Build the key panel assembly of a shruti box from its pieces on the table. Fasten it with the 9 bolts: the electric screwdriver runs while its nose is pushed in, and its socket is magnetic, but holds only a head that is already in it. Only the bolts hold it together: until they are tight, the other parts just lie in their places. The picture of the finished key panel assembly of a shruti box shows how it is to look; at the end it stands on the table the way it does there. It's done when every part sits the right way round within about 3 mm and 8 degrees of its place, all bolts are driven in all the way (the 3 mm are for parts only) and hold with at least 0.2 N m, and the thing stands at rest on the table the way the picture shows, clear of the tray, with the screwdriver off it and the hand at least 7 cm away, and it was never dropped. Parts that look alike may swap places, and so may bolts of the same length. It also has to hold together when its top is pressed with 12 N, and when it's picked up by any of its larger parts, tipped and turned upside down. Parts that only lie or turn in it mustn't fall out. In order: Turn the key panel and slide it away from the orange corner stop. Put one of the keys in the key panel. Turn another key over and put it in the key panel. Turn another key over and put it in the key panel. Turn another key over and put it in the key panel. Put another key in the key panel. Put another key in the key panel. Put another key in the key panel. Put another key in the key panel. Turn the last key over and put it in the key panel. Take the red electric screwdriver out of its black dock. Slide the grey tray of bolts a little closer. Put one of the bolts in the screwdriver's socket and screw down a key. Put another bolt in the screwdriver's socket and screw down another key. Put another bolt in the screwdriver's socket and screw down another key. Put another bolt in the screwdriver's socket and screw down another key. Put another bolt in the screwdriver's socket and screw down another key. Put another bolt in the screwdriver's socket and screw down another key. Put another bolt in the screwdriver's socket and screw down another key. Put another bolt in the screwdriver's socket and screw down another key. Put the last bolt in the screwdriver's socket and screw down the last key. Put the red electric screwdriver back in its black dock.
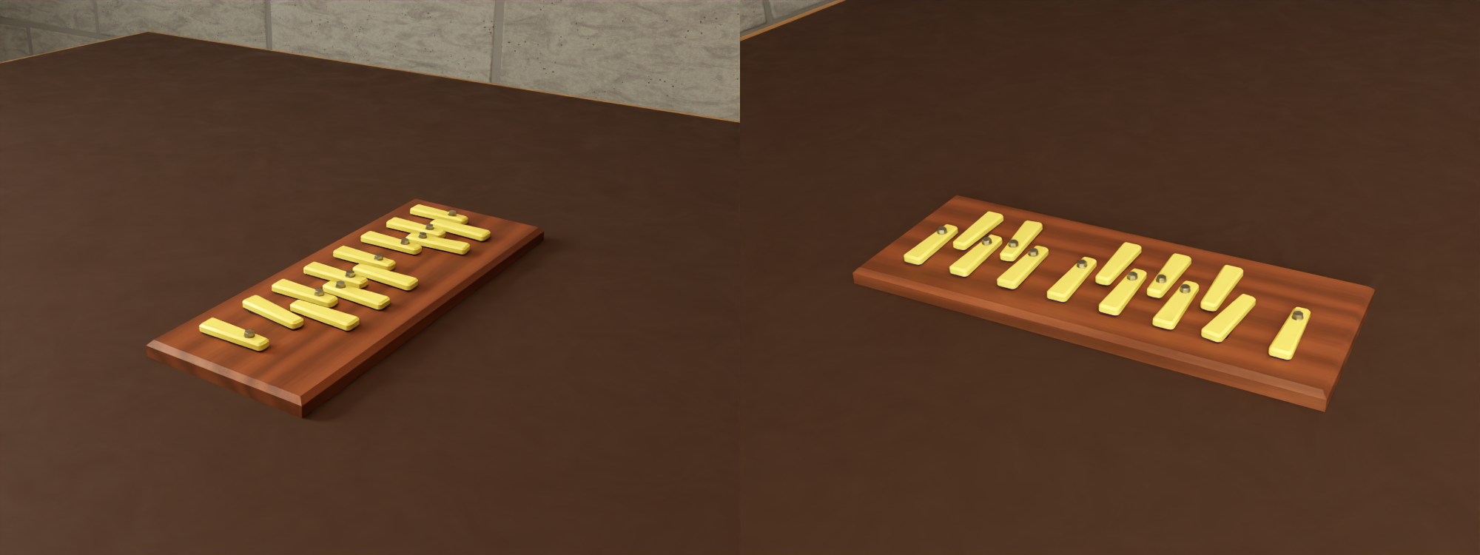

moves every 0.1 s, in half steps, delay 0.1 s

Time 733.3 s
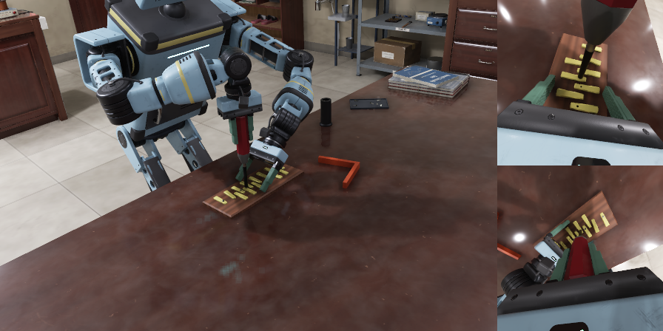C528 R485637539499600499408499460033e410598530 L486676543445563445429500570090e533622646

R501500502
hold
hold
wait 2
Re501510502
hold
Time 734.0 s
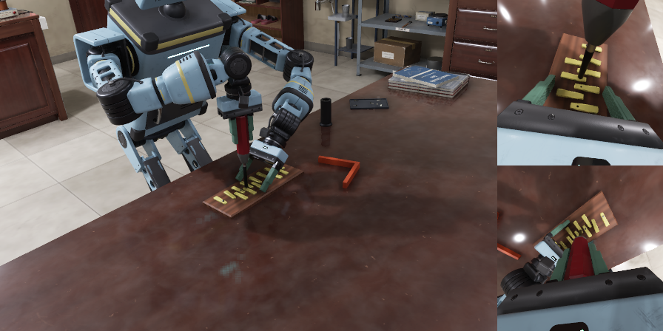C528 R485637540499600499408499460033e411598530 L486676543445563445429500570090e533622646

hold
hold
hold
L501506502502500499500
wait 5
R500504500
R500506500
R500508500
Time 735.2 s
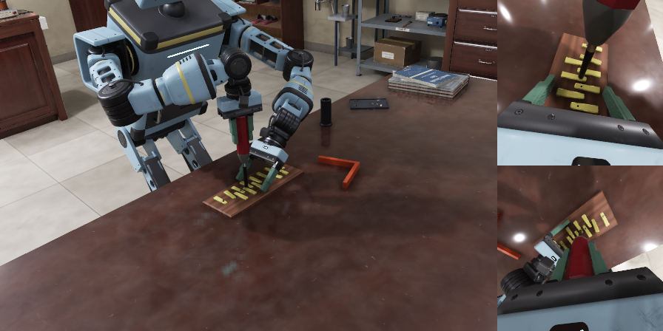C528 R485637540499600499408499460033e411599530 L486676543446564445429500570090e533621646

hold
R500508500
hold
hold
hold
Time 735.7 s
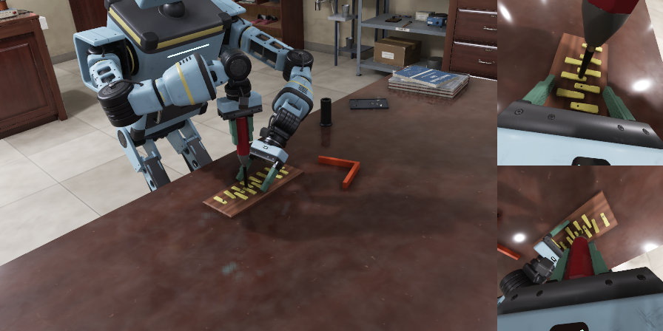C528 R485638539499600499408499460033e411600530 L486676544446564445429500570090e533621646

hold
hold
hold
R501508502
hold
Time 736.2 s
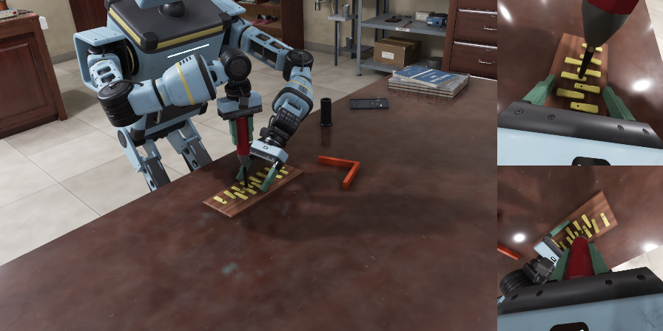C528 R485638540499600499408499460033e411600530 L486676544446564445429500570090e533621646

hold
R500506500
hold
hold
hold
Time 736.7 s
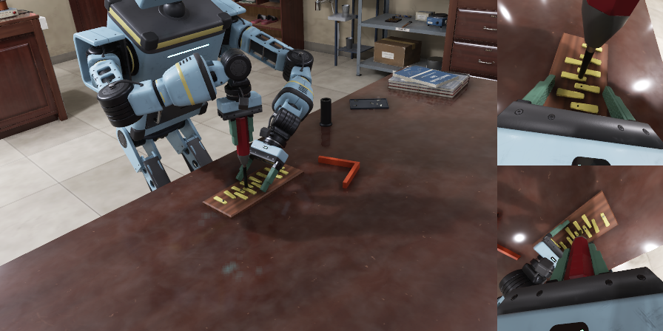C528 R485638540499600499408499460033e411600530 L486676544446564445429500570090e533621646

R500508500
hold
hold
hold
hold
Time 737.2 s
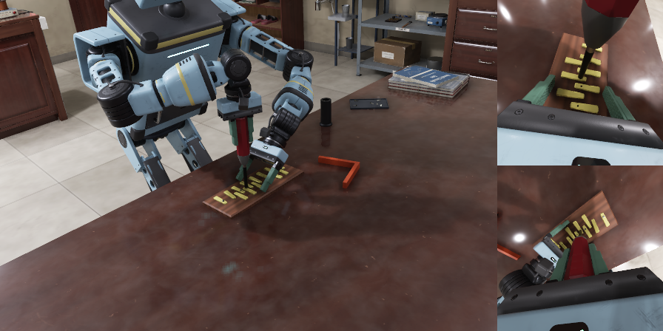C528 R485638540499600499408499460033e410600530 L486676544446564445429500570090e533621646

hold
hold
hold
hold
hold
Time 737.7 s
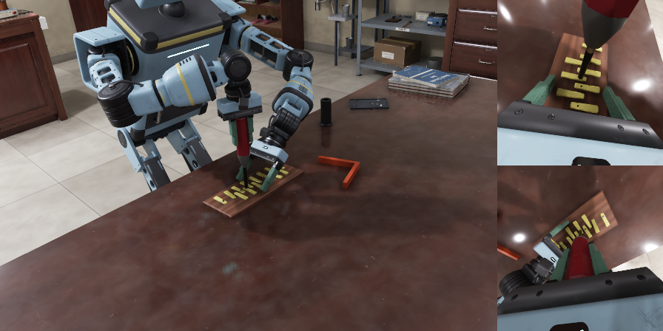C528 R485639540499600499408499460033e410600530 L486676544446564445429500570090e533621646

hold
hold
hold
hold
hold
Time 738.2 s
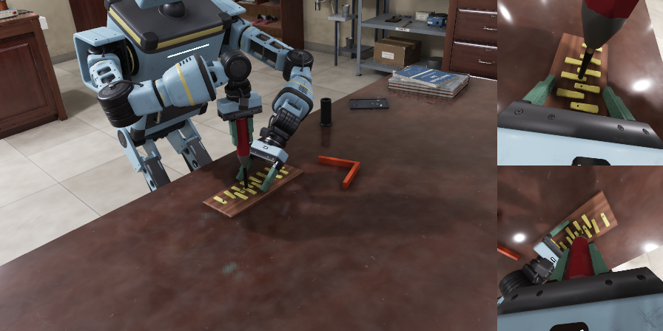C528 R485639540499600499408499460033e410600530 L486676544446564445429500570090e533621646

hold
hold
R501506502
hold
hold
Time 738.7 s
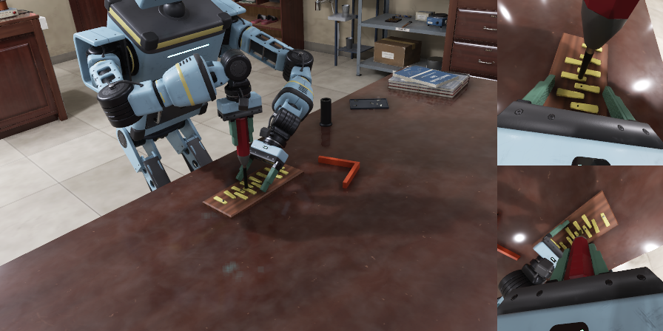C528 R485639540499600499408499460033e410600530 L486676544446564445429500570090e533621646

R500508500
hold
hold
hold
hold
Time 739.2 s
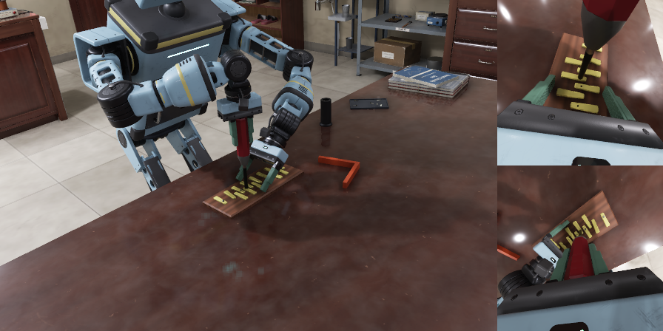C528 R485639540499600499408499460033e410600530 L486676544446564445429500570090e533621646

hold
hold
R500508500
hold
hold
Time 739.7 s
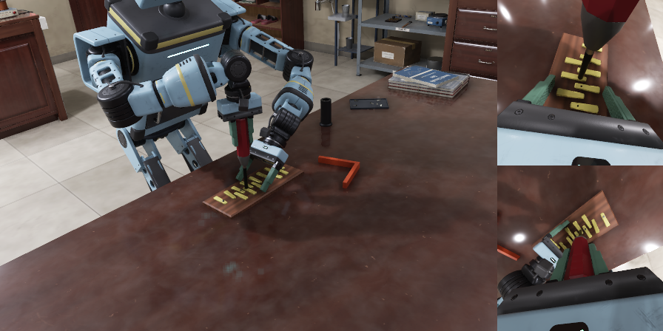C528 R485639540499600499408499460033e410600530 L486676544446564445429500570090e533621646

hold
hold
hold
hold
hold
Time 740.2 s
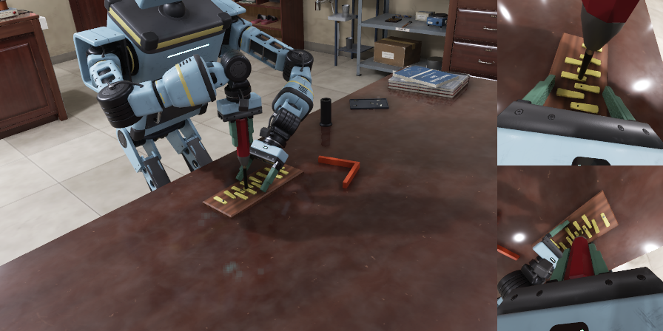C528 R485639540499600499408499460033e410600530 L486676544446564445429500570090e533621646

hold
R501508502
hold
hold
hold
hold
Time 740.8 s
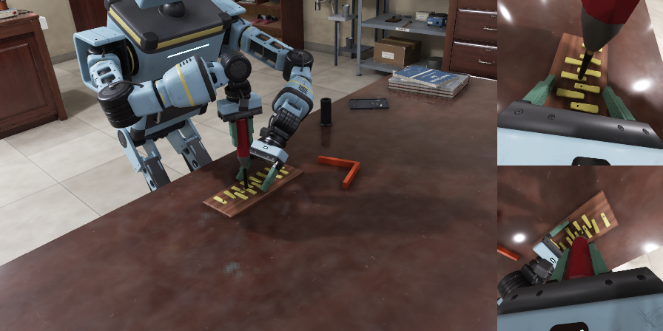C528 R485639540499600499408499460033e410600530 L486676544446564445429500570090e533621646

hold
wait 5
Re501512502
hold
hold
hold
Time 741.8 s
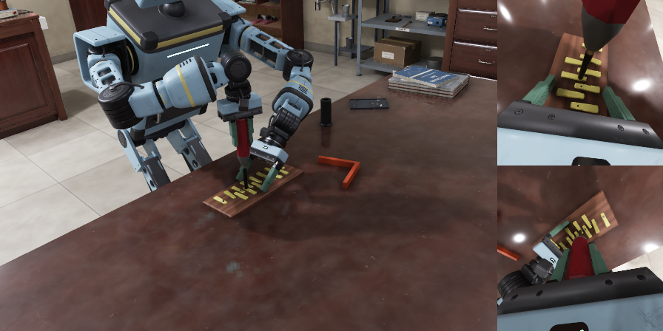C528 R485639540499600499408499460033e411601530 L486676544446564445429500570090e532621646

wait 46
R500506500
R500502500e497494497
R500496500
R501490502e499482498
R501486502 L501504502
R500478500e499474498 L501500504
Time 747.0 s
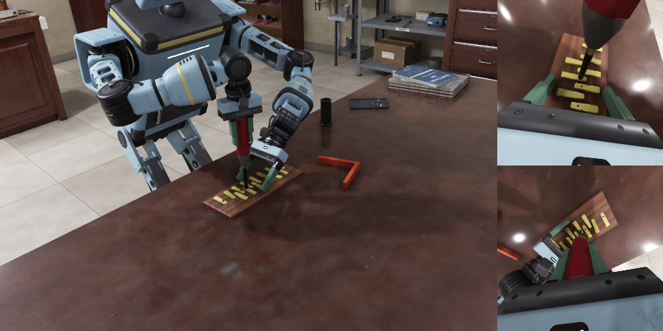C528 R485638540499600499408499460033e410599530 L487676543446564445429500570090e533621646

R502476501 L504492507
R502482501e500476500 L509480510
R506484507 L519468517500502500503
R510482512 L530464531501504498500e528468527
R517476518 L542468544503506497491
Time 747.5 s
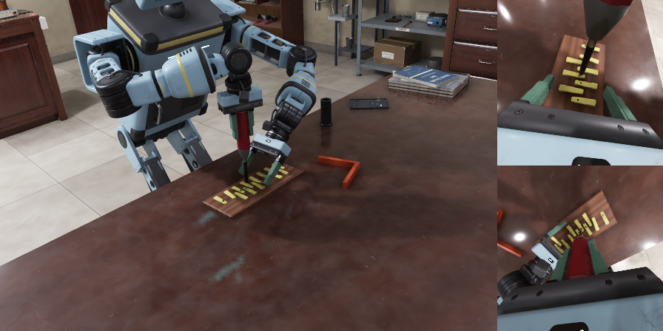C528 R486634541499600500408499460033e411593530 L490671547446564446430500571093e536619649

R525468524e527474513 L552472558505508496500
R527464528 L561480568507512494491
R527460530 L569484574508514492500
R527462528e528466519 L570490580508516492495
R527462528e526456520 L568490581507516490500
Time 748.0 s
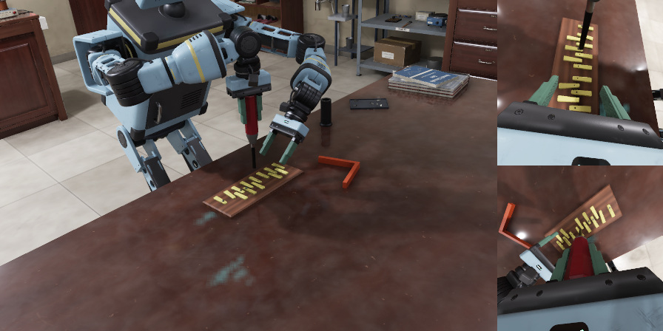C528 R492625547499600500408499460033e418588533 L506665564445570455437500577074e545612662

R524466526 L567490583507516490495
R522472525e524476518 L566494585508516492500
R518470520 L571486584506514490495
R511484511 L569488582507514490500
R506490507 L570488580507516490495e512476551
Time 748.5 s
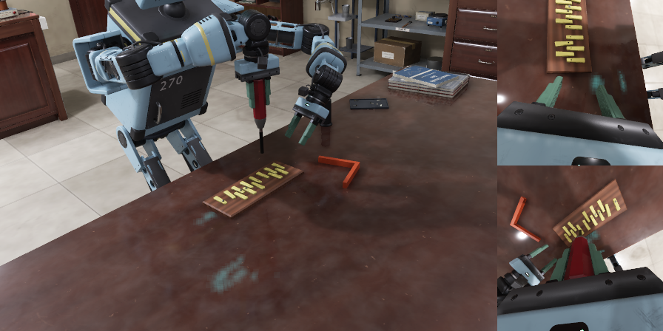C528 R498617554499600500408499460033e425579538 L525662587447578467448501585064e551607680

L570488578507516490500
L572488579506514490495
L572486579506514490500
L572490579506516490495e501480541
L571490576505516488500
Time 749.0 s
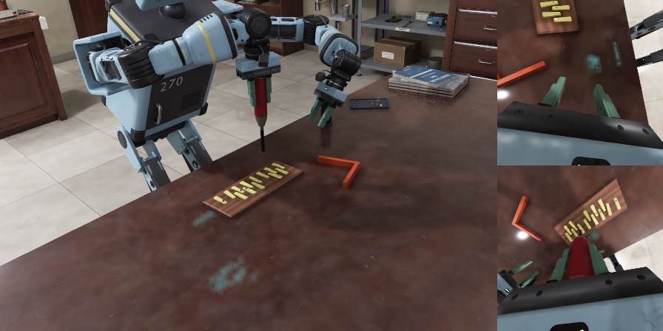C528 R499617554499600500408499460033e426579539 L544658609451584479461500592049e554602694

L569490576505514488495
L570492578505514488500
L572490579505516488495
L568492581505516488500
L563496584503514489495e494486539
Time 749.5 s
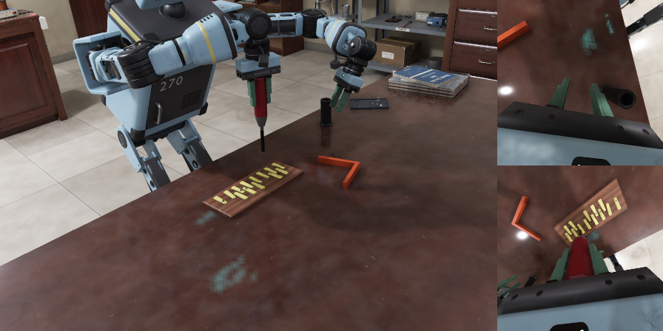C528 R499617554499600500408499460033e426579539 L564656631458590489475500597039e553598705

L556502588503514489500
L549508592503514489495
L544514596503514489500
L542516596501514487496
L540516597501516487500
